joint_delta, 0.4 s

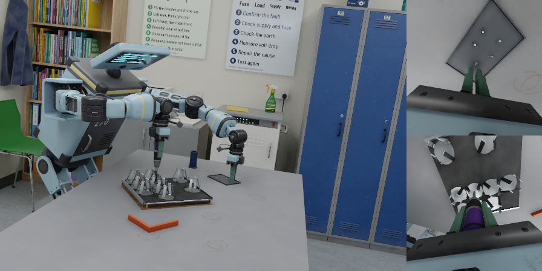R joints 122 32 -89 105 -87 92 19, 484 -115 178, 1 1 -100, 81 -58 0, 33. L joints 116 21 -118 40 -68 70 -160, 674 292 27, -1 0 -100, -7 100 0, 7. Torso joints 387. Base. Camera 1483 -1686 649, -44 88 -20, 88 47 11

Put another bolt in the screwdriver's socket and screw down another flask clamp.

R494500497499494496500467 L495508498519494487505501
